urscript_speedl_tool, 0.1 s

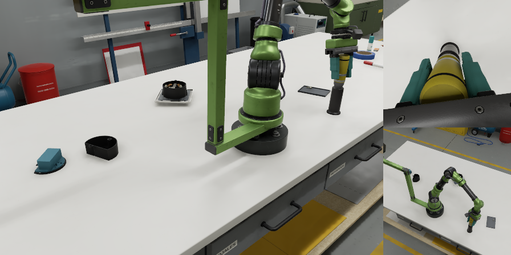R 510 365 1132, 8 97 -23, -94 0 -33, 41. Camera 1269, -1 44 90, 100 2 0

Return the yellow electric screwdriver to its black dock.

speedl(in_tool([-0.002, 0.002, 0.010, 0.00, 0.00, 0.00]), a=5)
rq_move(97)
